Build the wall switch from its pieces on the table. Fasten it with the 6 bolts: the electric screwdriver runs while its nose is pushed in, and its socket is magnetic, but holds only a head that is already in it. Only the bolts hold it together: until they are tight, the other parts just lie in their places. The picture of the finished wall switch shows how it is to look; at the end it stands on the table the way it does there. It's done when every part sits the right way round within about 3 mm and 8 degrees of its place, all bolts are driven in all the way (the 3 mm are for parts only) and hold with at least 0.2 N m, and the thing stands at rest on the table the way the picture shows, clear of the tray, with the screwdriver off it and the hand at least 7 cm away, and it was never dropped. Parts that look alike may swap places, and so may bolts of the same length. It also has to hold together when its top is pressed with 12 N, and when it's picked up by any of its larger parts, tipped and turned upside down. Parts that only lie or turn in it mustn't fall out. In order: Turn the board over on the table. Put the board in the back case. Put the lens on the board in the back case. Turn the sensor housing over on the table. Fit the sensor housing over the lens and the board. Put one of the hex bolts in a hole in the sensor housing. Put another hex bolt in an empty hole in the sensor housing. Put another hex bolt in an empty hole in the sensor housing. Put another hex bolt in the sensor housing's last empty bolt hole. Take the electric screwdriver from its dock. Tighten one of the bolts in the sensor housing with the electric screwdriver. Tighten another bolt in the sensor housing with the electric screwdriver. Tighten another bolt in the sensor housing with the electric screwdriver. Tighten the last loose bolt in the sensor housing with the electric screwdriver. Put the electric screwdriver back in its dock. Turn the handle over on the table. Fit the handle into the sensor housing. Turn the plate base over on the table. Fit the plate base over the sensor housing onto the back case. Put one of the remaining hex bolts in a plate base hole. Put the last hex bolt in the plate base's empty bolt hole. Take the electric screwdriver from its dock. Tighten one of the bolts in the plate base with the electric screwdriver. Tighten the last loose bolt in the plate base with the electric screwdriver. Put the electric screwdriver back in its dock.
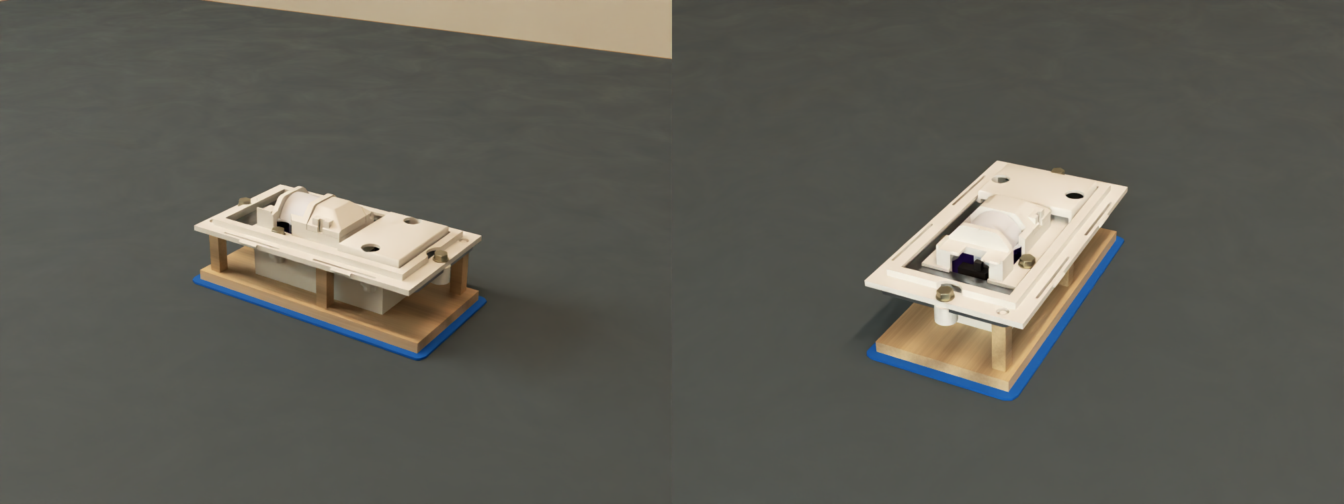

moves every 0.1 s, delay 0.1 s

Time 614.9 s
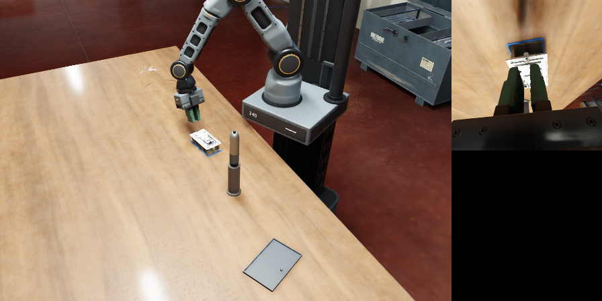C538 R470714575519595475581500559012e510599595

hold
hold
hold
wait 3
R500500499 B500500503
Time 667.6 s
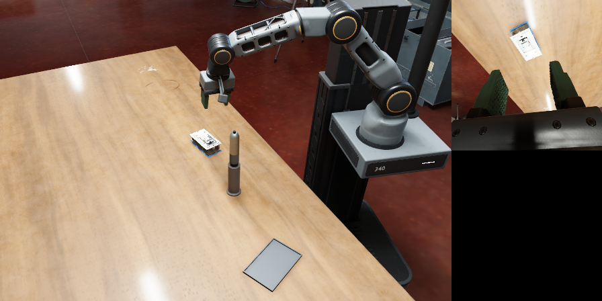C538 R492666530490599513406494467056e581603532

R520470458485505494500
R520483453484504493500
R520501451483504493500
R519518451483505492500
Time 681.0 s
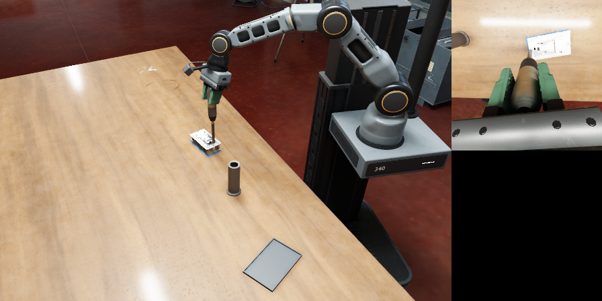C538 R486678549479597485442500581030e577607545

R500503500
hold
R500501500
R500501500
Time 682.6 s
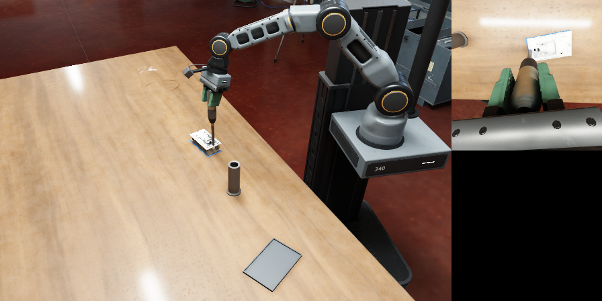C538 R486680548479597485442500581030e577607545

R501500498
R503500499
R503500501
R502500503
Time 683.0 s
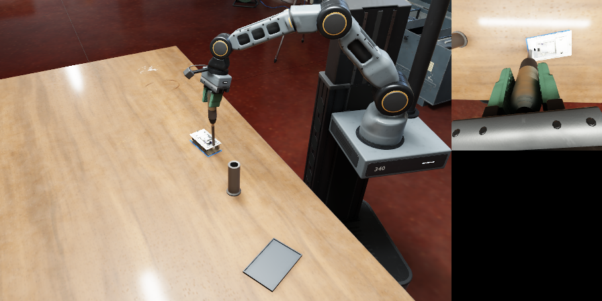C538 R487680548478596486442499581030e577607545

R500500503
R499500503
R498500502
R498500501
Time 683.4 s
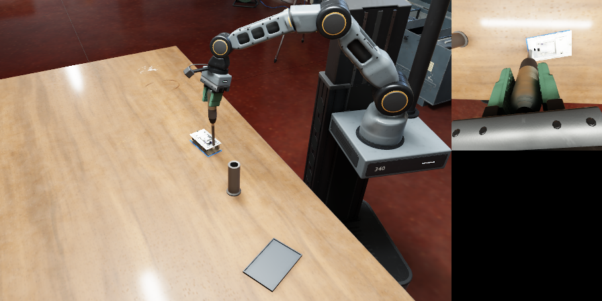C538 R487680549479596484442501581030e577607545

R498500499
R498500497
R500500497
R501500499
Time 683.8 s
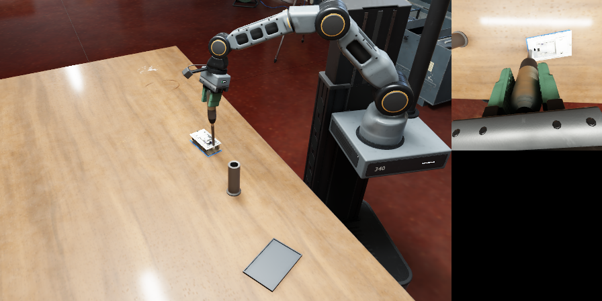C538 R486680549480597485442500581030e576608545

R501499500
R501499501
hold
hold
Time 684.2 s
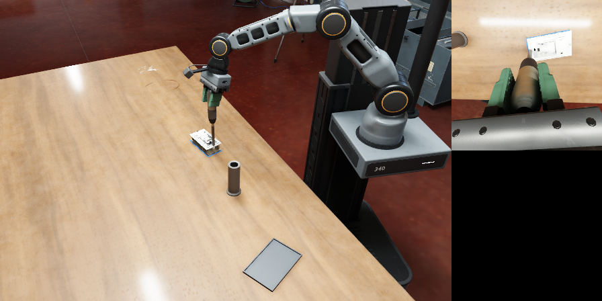C538 R486680549479596485442500581030e577607545

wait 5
R500501500
R500504500
R500507500
hold
R500505500
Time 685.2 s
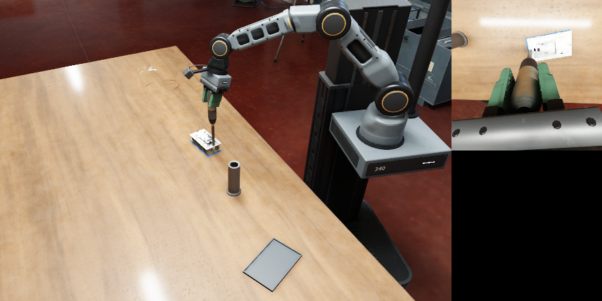C538 R486681549479596485442500581030e576607545

hold
R500505500
R500506500
hold
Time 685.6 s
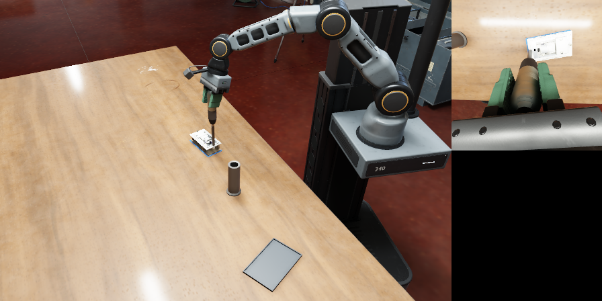C538 R486681549479596485442500581030e576607545

hold
R500505500
R500506500
hold
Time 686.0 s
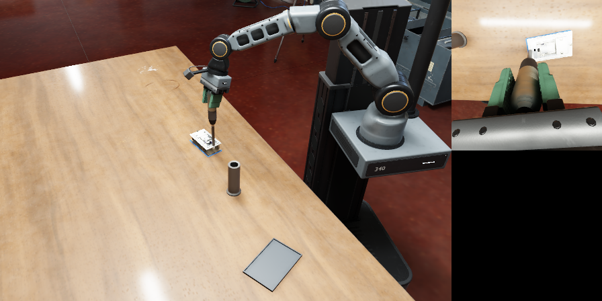C538 R486681549479596485442500581030e576607545

hold
hold
hold
R500506500
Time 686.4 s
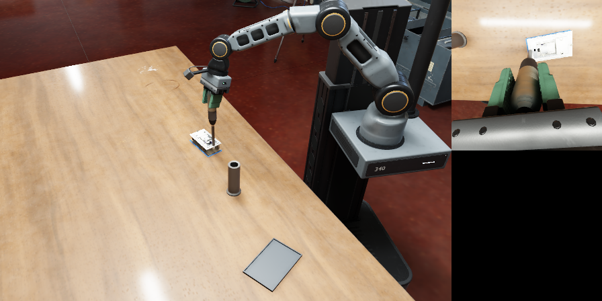C538 R486682549479596485442500581030e576607545

hold
hold
hold
R500506500
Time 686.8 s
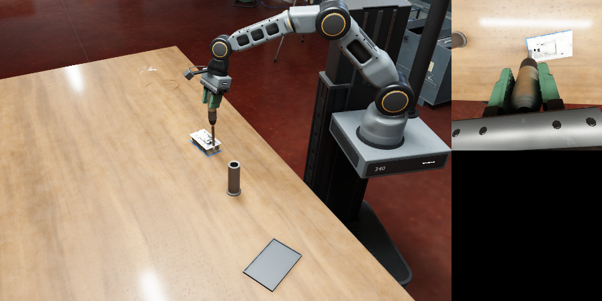C538 R487682549479596485442500581030e576607545

hold
hold
hold
R500506500
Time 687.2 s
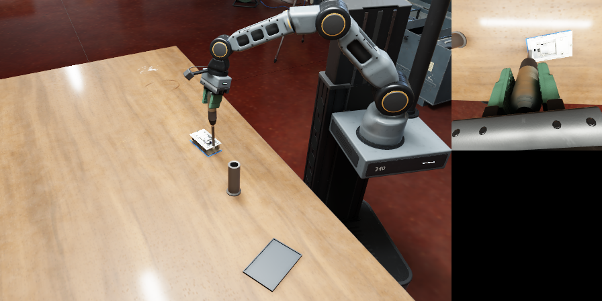C538 R487682549479596485442500581030e576607545

hold
hold
R500506500
hold
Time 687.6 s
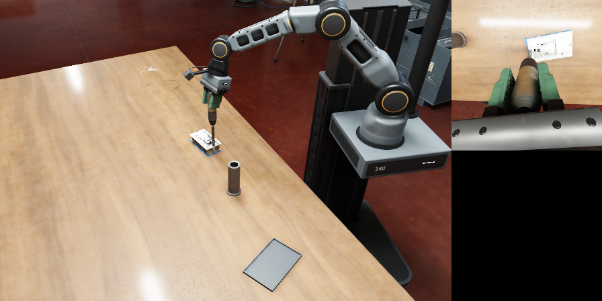C538 R487682549479596485442500581030e576607545

R500506500
hold
hold
hold
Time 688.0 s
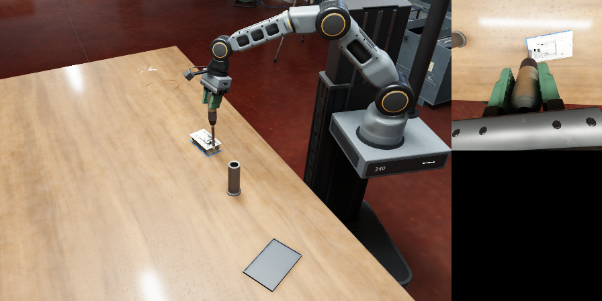C538 R487682549479596484441500581030e576607545

hold
hold
hold
hold
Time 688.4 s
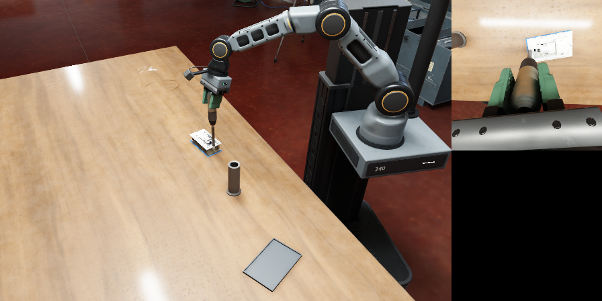C538 R487682549478596484442500581030e576607545

R500504500500499500500
R500500499500497500500
R500497499500497500500
R500496500
R500495500
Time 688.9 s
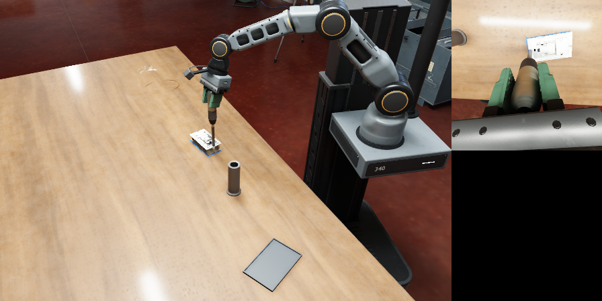C538 R487681549479596484439500579030e576607545

R500492500500500500500
R500492500
R500496500
hold
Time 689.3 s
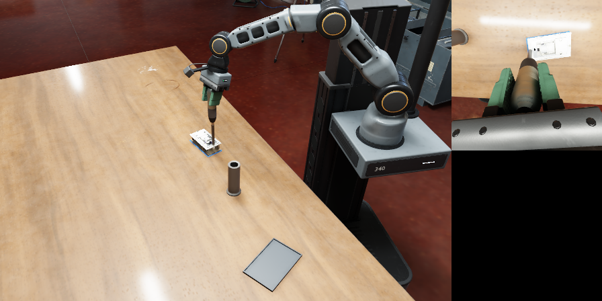C538 R486679549479596484439500579030e577607545

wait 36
R499498501
R496493505
R492489512
R486492521
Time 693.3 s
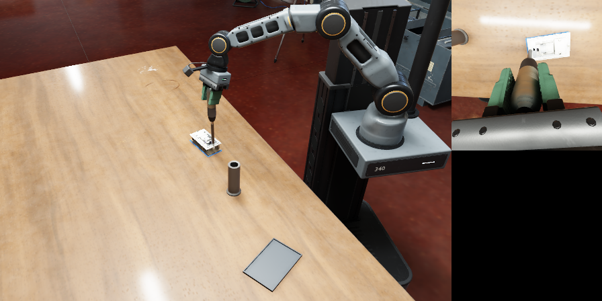C538 R486678549479597484439500579030e576607545

R481497527
R478500529
R478500530
R479500529
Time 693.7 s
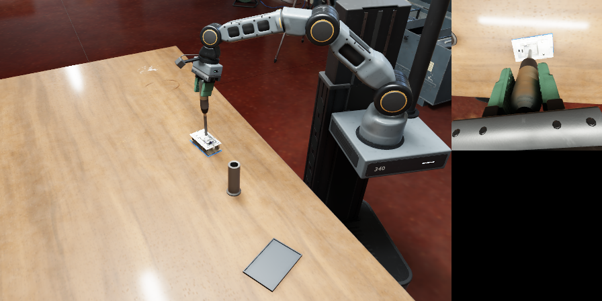C538 R478676560480597484439500579030e570615550

R482501526
R489506516
R495508507
R498505502
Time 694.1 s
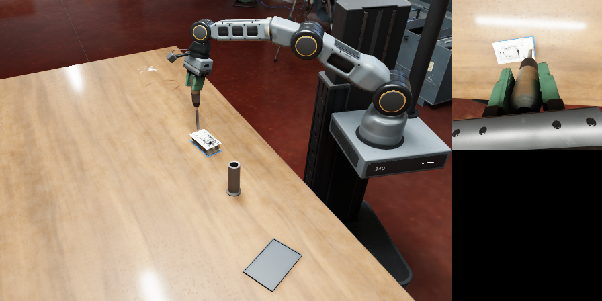C538 R471678570479597484439500579030e562629556

hold
hold
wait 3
R501500500
R501503499
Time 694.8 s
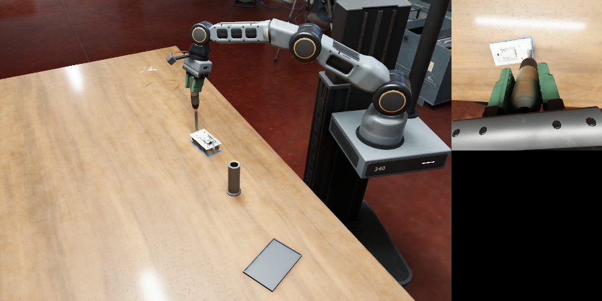C538 R470679571479596484439500579030e562630556

R500505499
R500506500
R500505500
R500505500
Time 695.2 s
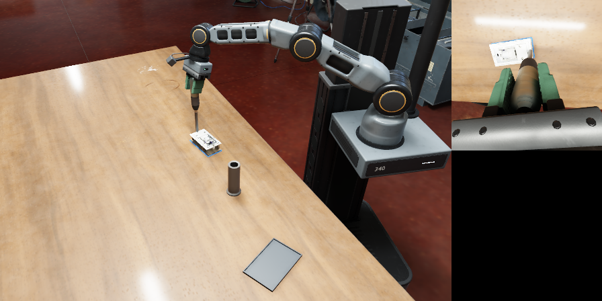C538 R471680571479596484439500579030e562630556

R500505500
R500506500
hold
hold
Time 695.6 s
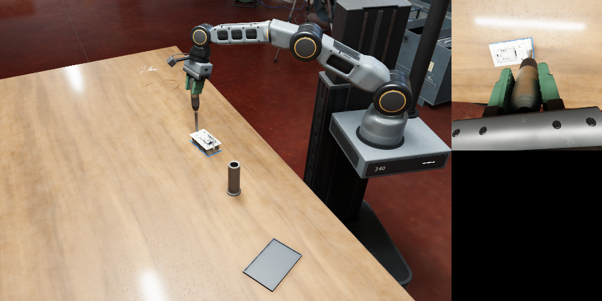C538 R471681571479596484439500579030e562629556

R500506500
hold
R500506500
hold
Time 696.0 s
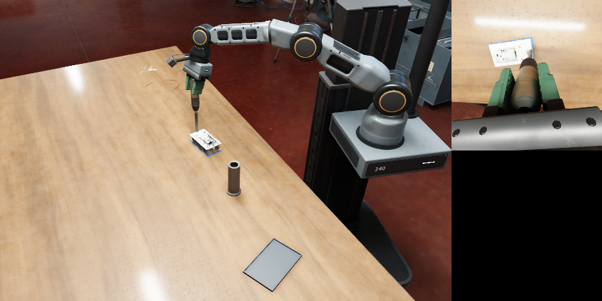C538 R471681571479596484439500579030e562629556

R500506500
R500506500
hold
R500507500
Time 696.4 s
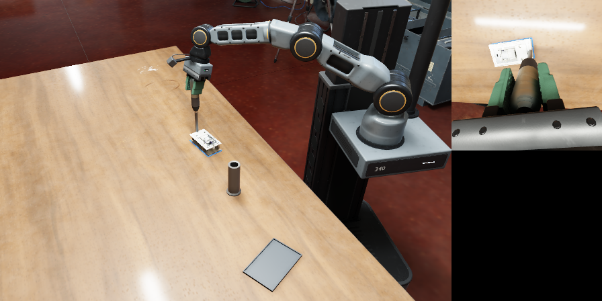C538 R471681571479596484439500579030e562630556

hold
hold
hold
hold
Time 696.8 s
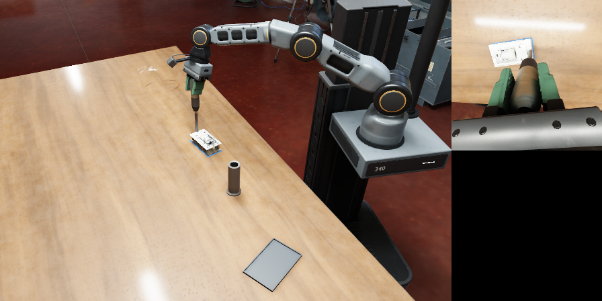C538 R471682571479596484439500579030e562629556

hold
R500507500
hold
hold
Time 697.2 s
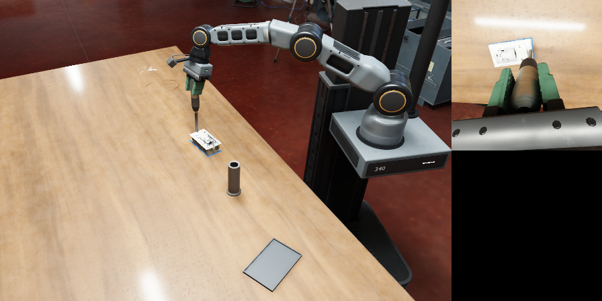C538 R471682571479596484439500579030e562630556

hold
hold
hold
hold
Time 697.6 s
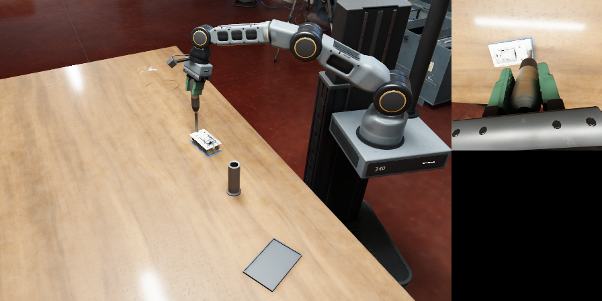C538 R471682571479596484439500579030e562630556

R500507500
hold
hold
hold
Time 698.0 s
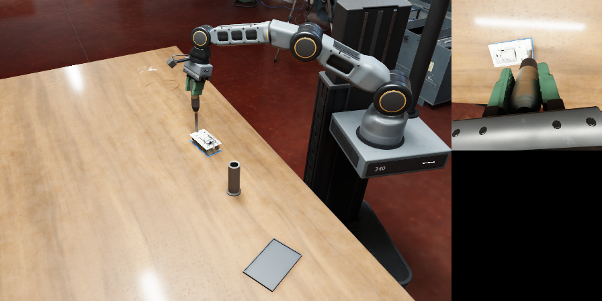C538 R471682571479596484439500579030e562630556

hold
hold
hold
hold
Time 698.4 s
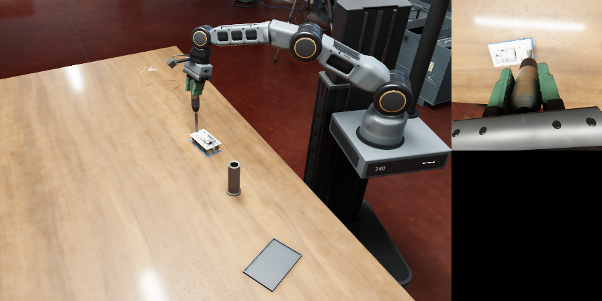C538 R471682571479596484438500579030e562630556

hold
hold
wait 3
R500504500500499499500
R500501500500497499500
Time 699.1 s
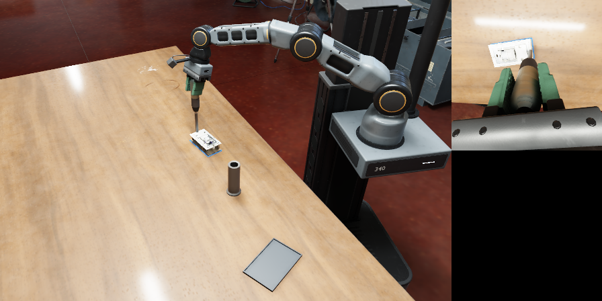C538 R471682571479596484439500579030e562630556

R500498500500497499500
R500497500
R500496500
R501493500500500500500
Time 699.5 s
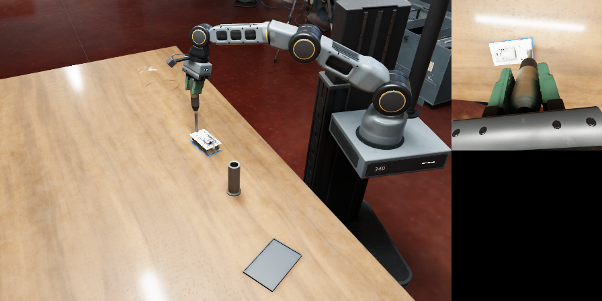C538 R470681571480596483436500577030e562631556

R501492500
R501495500
hold
hold
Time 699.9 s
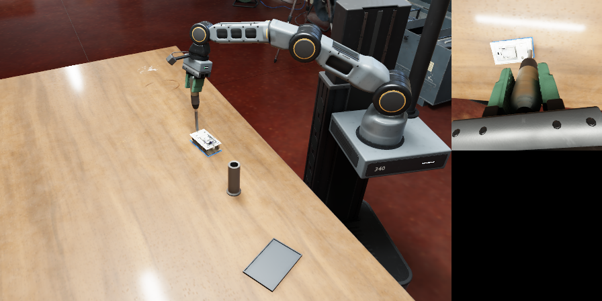C538 R471679571480596483436500577030e562630556

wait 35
R500494500
R500483500
R501473494500498500500
R501467482500493500500
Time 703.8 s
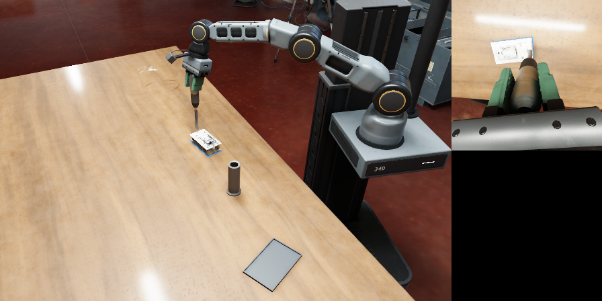C538 R471676571480596483437500577030e562631556

R503469467500488500500
R506476454501483500500
R510481446501481500500
R514483445500480500500
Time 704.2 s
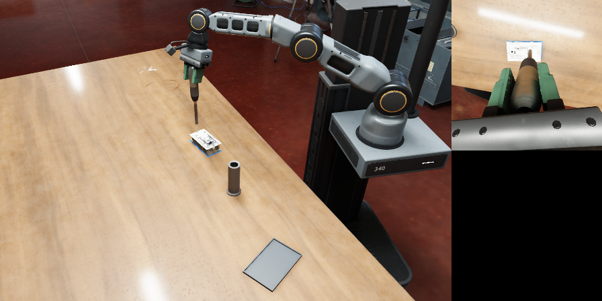C538 R472665558483597481425500566030e562627551

R517483447500480500500
R521482449500480500500
R524483450500480499500
R527484451499479499500
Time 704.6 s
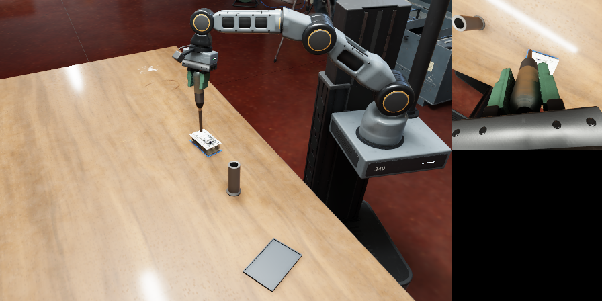C538 R480657533490597477408500538030e570614539

R529485450499479500500
R531485451499479500500
R534485454500479500500
R536486456499479500500
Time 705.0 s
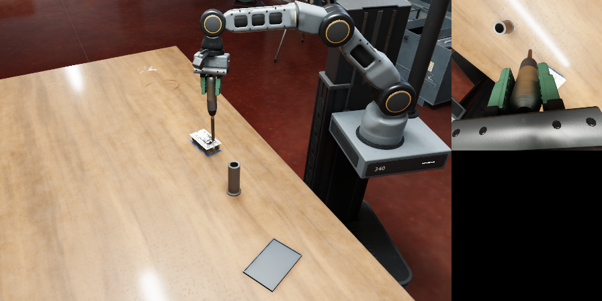C538 R491652514497597474401500512030e576607533

R534493462499481500500
R526508472499486500500
R516523484500491500500
R508530494
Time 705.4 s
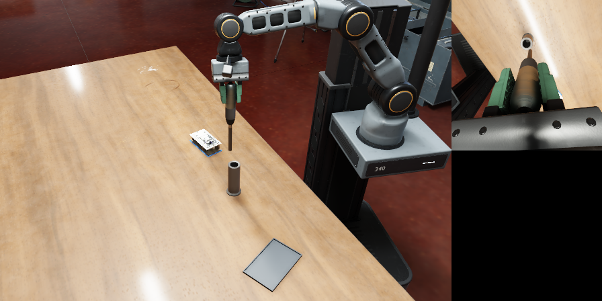C538 R505651497504596473401500483030e586600528

R503532499
R500531501
R500530500
R500529499
